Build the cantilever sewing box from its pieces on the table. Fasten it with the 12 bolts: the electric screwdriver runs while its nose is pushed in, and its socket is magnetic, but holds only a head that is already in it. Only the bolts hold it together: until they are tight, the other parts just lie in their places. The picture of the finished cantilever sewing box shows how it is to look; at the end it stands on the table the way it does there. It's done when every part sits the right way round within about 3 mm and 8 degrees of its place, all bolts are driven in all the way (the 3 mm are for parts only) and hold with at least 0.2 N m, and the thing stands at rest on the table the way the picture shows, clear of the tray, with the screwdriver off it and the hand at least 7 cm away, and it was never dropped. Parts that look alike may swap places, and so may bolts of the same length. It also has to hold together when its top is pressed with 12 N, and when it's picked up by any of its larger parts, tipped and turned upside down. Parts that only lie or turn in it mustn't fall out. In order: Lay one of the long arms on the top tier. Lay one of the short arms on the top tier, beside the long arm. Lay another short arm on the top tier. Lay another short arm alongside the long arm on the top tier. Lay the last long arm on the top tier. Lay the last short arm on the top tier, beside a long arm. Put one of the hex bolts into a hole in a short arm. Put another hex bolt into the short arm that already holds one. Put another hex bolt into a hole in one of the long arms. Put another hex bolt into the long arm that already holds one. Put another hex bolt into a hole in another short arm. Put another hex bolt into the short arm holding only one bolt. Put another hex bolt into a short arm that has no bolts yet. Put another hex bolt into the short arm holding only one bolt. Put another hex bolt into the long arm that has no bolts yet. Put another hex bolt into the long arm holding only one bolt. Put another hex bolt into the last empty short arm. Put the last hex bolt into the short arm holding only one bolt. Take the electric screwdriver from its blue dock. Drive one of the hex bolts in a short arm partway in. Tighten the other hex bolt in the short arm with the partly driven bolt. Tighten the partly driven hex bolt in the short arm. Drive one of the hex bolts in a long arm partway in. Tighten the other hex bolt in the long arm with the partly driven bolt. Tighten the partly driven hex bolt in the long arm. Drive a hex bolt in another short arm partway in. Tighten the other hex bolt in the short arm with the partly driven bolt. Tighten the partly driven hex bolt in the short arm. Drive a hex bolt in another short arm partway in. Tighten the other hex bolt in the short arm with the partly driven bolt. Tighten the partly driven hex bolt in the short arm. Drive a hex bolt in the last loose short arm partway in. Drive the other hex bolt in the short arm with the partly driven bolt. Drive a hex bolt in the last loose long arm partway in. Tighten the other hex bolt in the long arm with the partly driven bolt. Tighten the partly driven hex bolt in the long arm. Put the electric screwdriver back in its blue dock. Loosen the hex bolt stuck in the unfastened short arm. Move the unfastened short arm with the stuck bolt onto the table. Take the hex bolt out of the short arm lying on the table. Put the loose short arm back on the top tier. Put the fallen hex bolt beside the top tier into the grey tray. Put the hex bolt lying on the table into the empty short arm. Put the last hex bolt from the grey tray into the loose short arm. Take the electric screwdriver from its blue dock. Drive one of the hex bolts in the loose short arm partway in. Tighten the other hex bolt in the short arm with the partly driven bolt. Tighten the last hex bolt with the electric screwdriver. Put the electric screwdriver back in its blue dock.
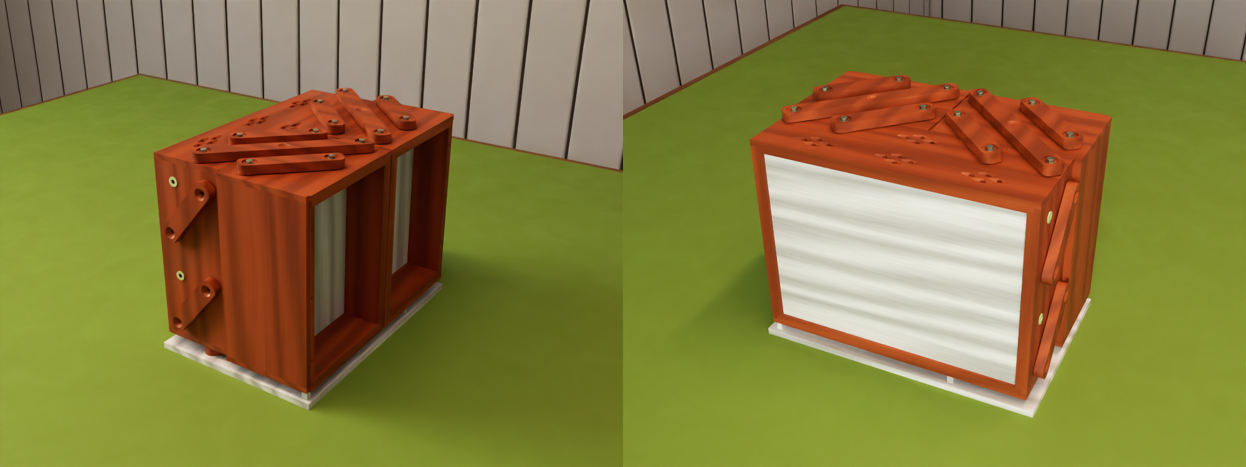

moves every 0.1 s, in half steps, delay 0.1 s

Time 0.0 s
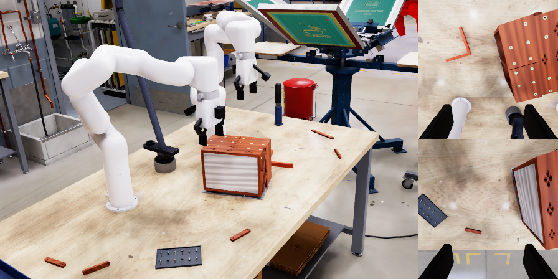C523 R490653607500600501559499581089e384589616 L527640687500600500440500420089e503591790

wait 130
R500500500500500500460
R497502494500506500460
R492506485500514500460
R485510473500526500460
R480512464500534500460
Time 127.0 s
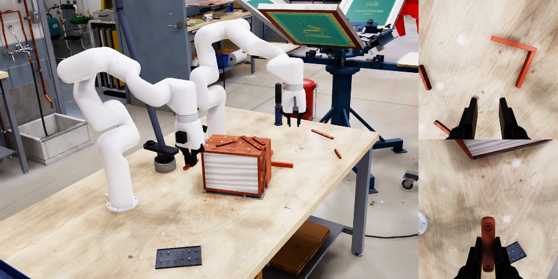C523 R473671608500600500588500452016e376591649 L582685717500600500400500508030e495586765

R594470557500460498500 L562542580500470498500
R594472559502460500500 L562546582500470498500
R590476564502460500500 L560548581500470498500
R584480560500460500500 L558546579502470498500
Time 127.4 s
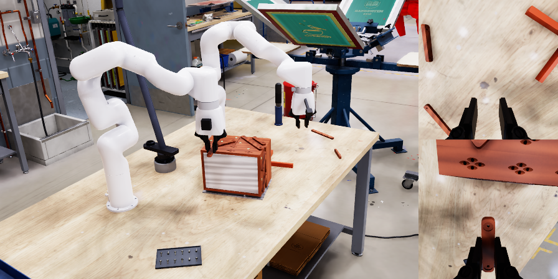C523 R492665620501600500598499479016e388587641 L595694733500600499401500486030e504587762

R578484563500458498500 L556548581502470500500
R568492564500458500500 L554550583500470500500
R558502563500460500500 L550548582500472498500
R552510565500460498500 L550546580500472498500
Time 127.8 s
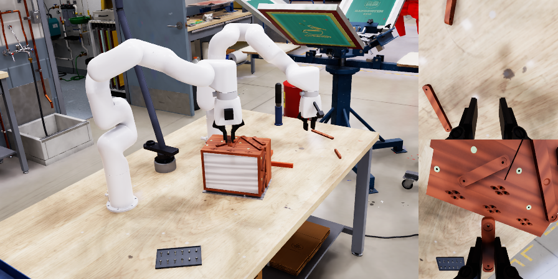C523 R508662633500600500600500508016e402587635 L607704750500600500406500465030e516590758

R548522566500460498500 L545542568500476498500
R544532560500464500500 L533532551500482500500
R537538547502470500500 L521520530500488498500
R521538526 L509508515
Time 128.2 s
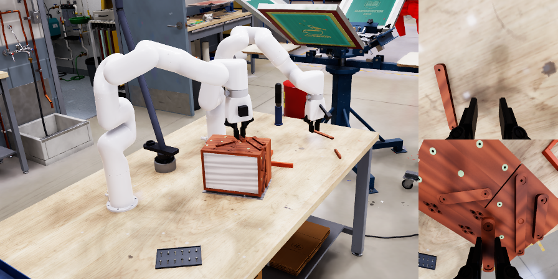C523 R518666646500600500594500535016e413589631 L615712764500600500413500450030e527595757

R509526507500494498500
R500516502
hold
hold
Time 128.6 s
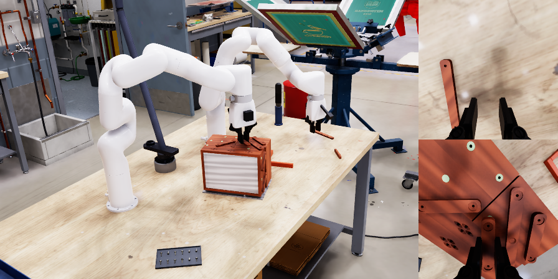C523 R521672649500600500590500543016e417590630 L617713766501600500415501448030e528596757

hold
L500500500
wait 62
R500500500500500500508 L502500500
R502506502 L516500502
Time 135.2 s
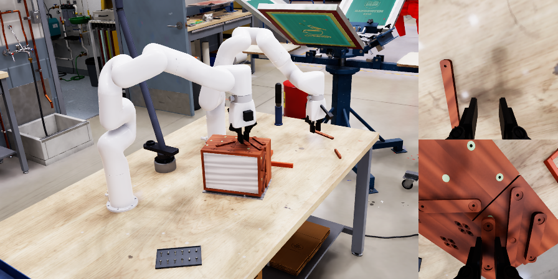C523 R521672649500600500591499543016e417590631 L617713766501600500415501448030e528596757

R502512502 L537502507
R500516502 L562510514
R500512500 L580520520
R500512500 L570532519502500502500
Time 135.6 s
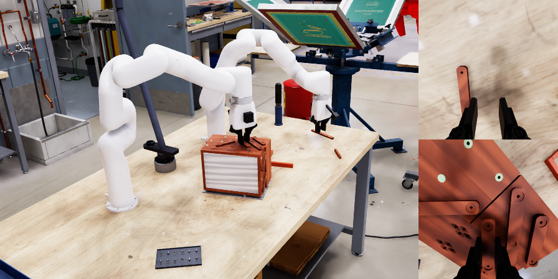C523 R521674649501600500591499543016e418590630 L626714768501600500415501448030e534599756

R500510500 L549542511
L524542504
L508530503500500498470
L504514502
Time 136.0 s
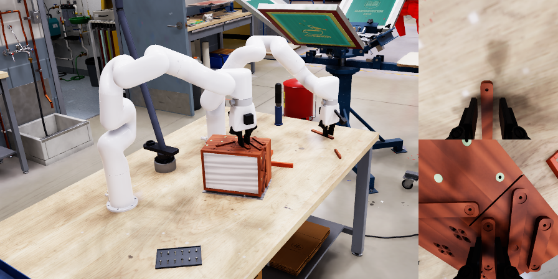C523 R521675649500600500590499543016e418590630 L635722770500600501415500448030e545608756

L498508498
hold
hold
hold
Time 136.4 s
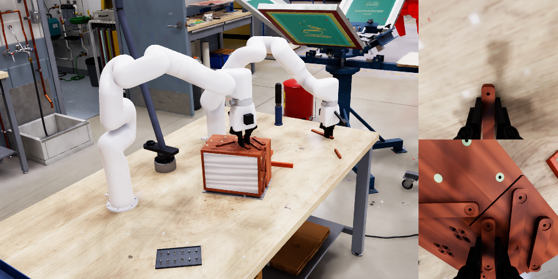C523 R521675649500600500591499543016e418590630 L635724770501600500415501448017e545609756

L500498500
L500486500
L500470500
L502462500
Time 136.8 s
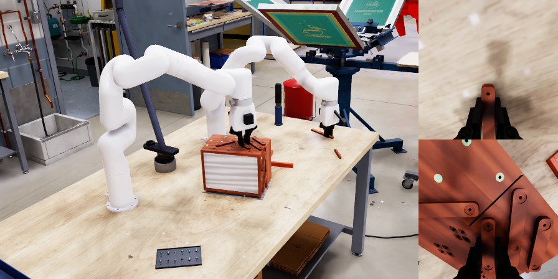C523 R521675649500600500591499543016e418590630 L635722770501600500415501448016e545608756

L500466500
L500480500
L500488500
hold
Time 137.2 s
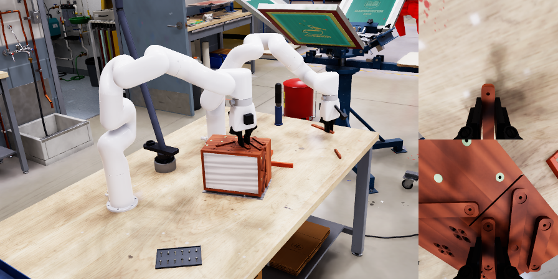C523 R521675649500600500591499543016e418590630 L635716770501600500415501448016e542606756

L500500500
Le502506476
hold
hold
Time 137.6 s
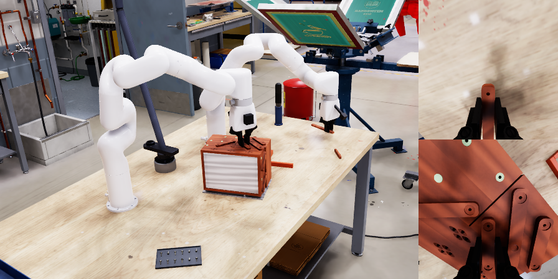C523 R521675649500600500591499543016e418590630 L635716770501600500415501448016e542606754

hold
hold
hold
hold
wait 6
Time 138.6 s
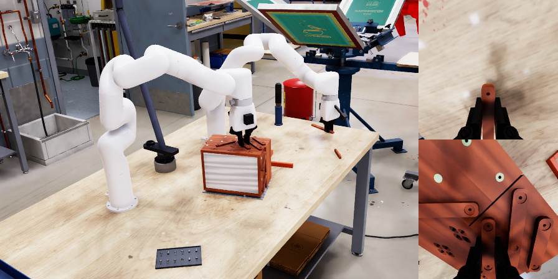C523 R521675649500600500591499543016e418590630 L635716770501600500415501448016e542606753

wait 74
R500500500500500500515
R500500500500500500505 L497496494500508498500
L497492486502516496500
R500494500 L496484474503526492500
R500488500 L493482469505532491500
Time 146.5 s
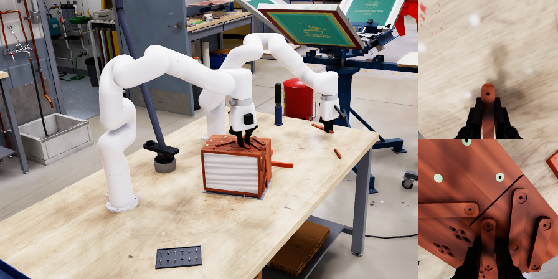C523 R521675649500600500591499543021e418590630 L634715769502600501412502452016e541605753

R502476500 L491480467505536489500
R500468500500502500500 L491482467505536487500
R500462498499510506500 L488480463503538488500
R502462496495522515509 L488478463503538486500
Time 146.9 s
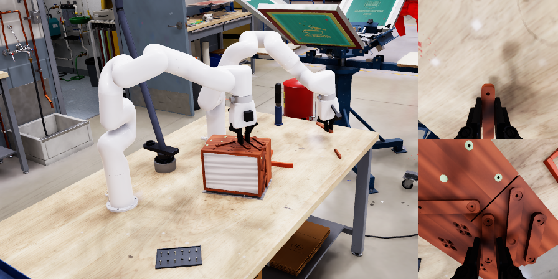C523 R521671649501600500591499542021e417590631 L633712762510599502404510475016e535601752

R499470494492530521500 L484476461501538486500
R499478494492532523500 L482478462501536486500
R500486496494530523500 L480476462501534486500
R501490494496532524500 L478476458499536486500
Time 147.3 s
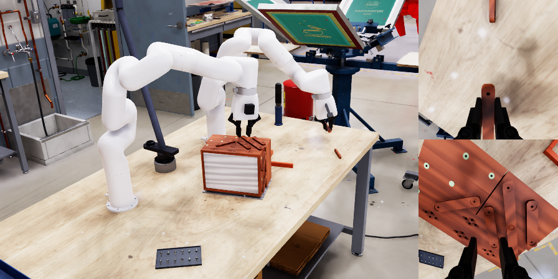C523 R521664649489599497596511525030e424592629 L630707755521598500402521502016e528596754

R500492496498532524500 L476474456496536484500
R502492496498532524500 L476474458496534484500
R500494496500532524500 L472474455494536484500
R500494498500532524500 L471472453494536484500
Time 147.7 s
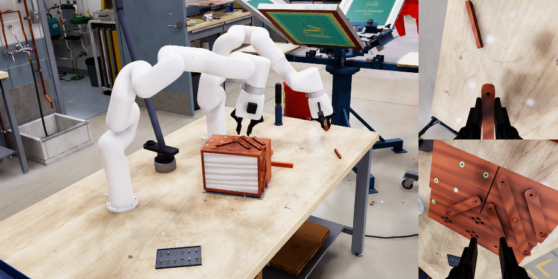C523 R521663647473596500596527502030e435598628 L625702746530595492408531526016e519592757

R501492494502532524500 L467470451492534485500
R500496500504530526500 L463470449491534485500
R501496494504532524500 L461468449490534483500
R502494496506532524500 L461466448488534483500
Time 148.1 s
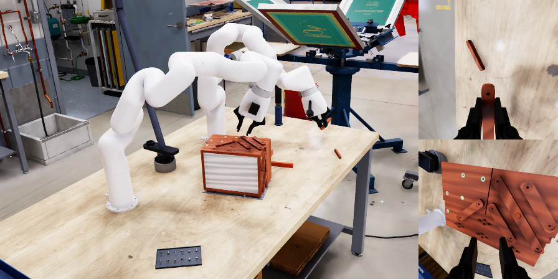C523 R521661646458590509589543482030e445606626 L618696736537591479421542545016e510589760

R501490494508532523500 L456466444488534483500
R501492494510532523500 L452464444487534485500
R503492494510532521500 L446464439485534485500
R505490493512532521500 L444462439483534486500
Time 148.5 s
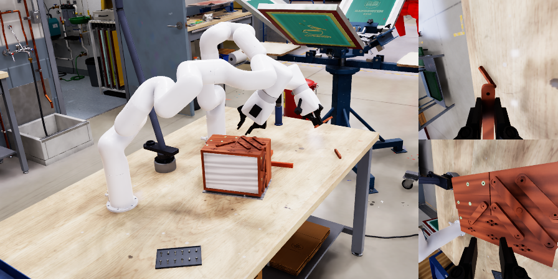C523 R522659645448582524575557466030e453614624 L609689725540583462440555558016e500587762

R505490493514532521500 L440462437481532486500
R505490491514532519500 L438460438481532486500
R505488489516532519500 L431456434479532488500
R505486491518532518500 L427454433477530488500
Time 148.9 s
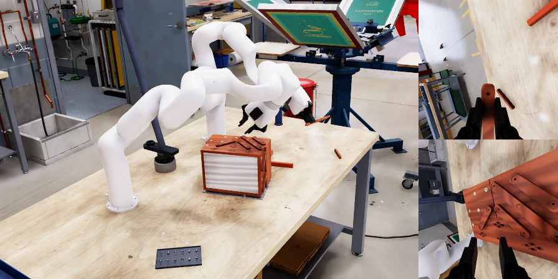C523 R523658644445572542557569456030e457622619 L597681712538573443460569561016e490586768

R505488489518532518500 L423454433475528488500
R507486489518532516500 L421456433475528490500
R509484489519534514500 L419454433475528490500
R509484489519534512500 L419454435475526492500
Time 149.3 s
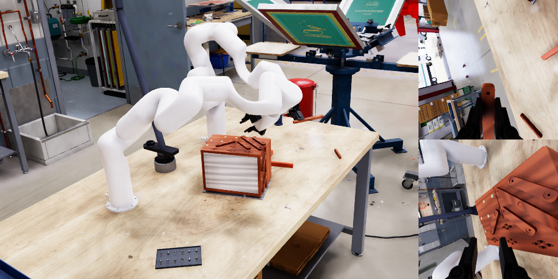C523 R524655642449560562538580454030e456622612 L582672699530559425479581555016e479588775

R509484487519532512500 L417454436473524495500
R509482487521532510500 L421452435473524495500
R509486485521532510500 L421454433473524495500
R511484485521534508500 L419456433474524497500
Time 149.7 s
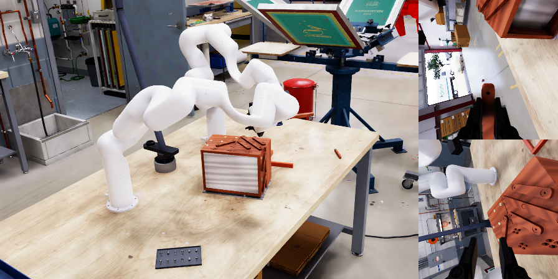C523 R526651640460546580520589459030e449617606 L566662685519543412492590542016e473591782

R511484487523534506500 L419456431474524499500
R510484483523534506500 L423456433474524499500
R510482483522532504500 L421458431474524500500
R511482485522532504500 L421458431474522500500
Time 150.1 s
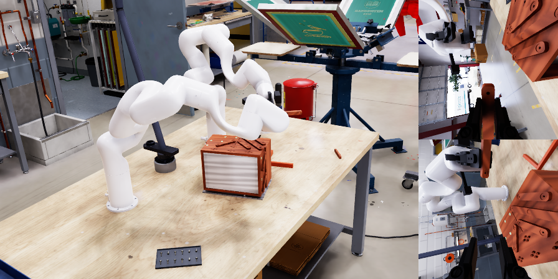C523 R528648637479531593507595470030e441610602 L550653671504525403499597525016e473592786

R511482485524532502500 L423458429476522500500
R510480483524534502500 L423458427476522502500
R510480483524534500500 L429462428478520502500
R511480485522532498500 L435470430480516502500
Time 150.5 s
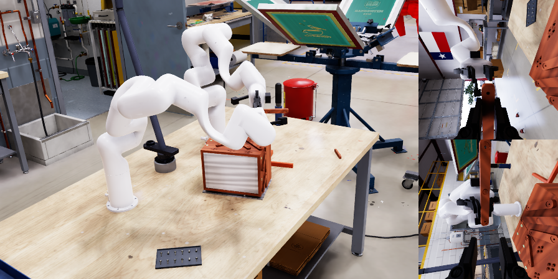C523 R530644634500515599500599485030e434605601 L534645657489509401501600509016e477591784

R509488487518524498500 L456480444486510501500
R507490489512518497500 L476492460
R504494496506510499500 L496498480
hold
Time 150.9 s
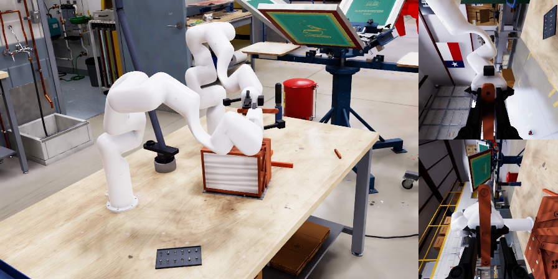C523 R532641631518502598500600498030e428601603 L525640645481499402501600498016e482588778

R500500500502500500500 L504500500500500502500
hold
L500500500500500500500
hold
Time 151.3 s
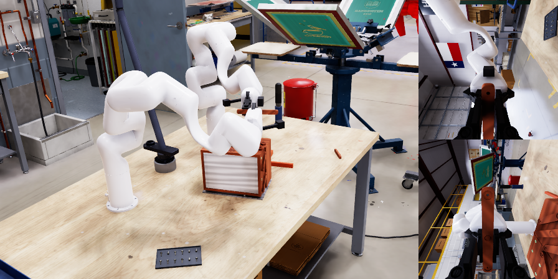C523 R532641631520501598500600499030e428600603 L524640644481499402500600499016e483588777

hold
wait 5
R500500504
R503500510
R504500518
